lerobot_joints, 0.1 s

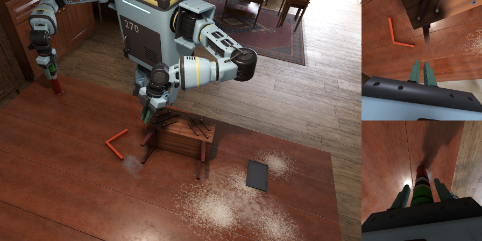R joints 75 61 -85 104 -104 78 104, 412 -339 139, -1 0 -100, -86 -51 1, 62. L joints 104 74 -104 126 -109 67 -133, 406 329 252, 34 -5 -94, 17 98 1, 12. Torso joints 512. Base. Camera 936 823 1019, -59 -36 -73, -60 79 9
{"right_j1.pos": 75.2, "right_j2.pos": 61.1, "right_j3.pos": -85.1, "right_j4.pos": 104.3, "right_j5.pos": -104.5, "right_j6.pos": 77.6, "right_j7.pos": 104.1, "right_grip.pos": 57, "left_j1.pos": 103.6, "left_j2.pos": 73.9, "left_j3.pos": -104.4, "left_j4.pos": 126.4, "left_j5.pos": -109.4, "left_j6.pos": 67.0, "left_j7.pos": -133.3, "left_grip.pos": 11, "t1.pos": 512.2, "forward.pos": 0.0, "left.pos": 0.0, "turn_left.pos": 0.0}

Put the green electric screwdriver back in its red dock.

{"right_j1.pos": 76.0, "right_j2.pos": 61.4, "right_j3.pos": -84.6, "right_j4.pos": 105.1, "right_j5.pos": -103.8, "right_j6.pos": 78.9, "right_j7.pos": 104.3, "right_grip.pos": 57, "left_j1.pos": 103.6, "left_j2.pos": 74.0, "left_j3.pos": -104.4, "left_j4.pos": 126.4, "left_j5.pos": -109.4, "left_j6.pos": 66.9, "left_j7.pos": -133.3, "left_grip.pos": 11, "t1.pos": 512.2, "forward.pos": -0.1, "left.pos": 0.1, "turn_left.pos": 0.0}
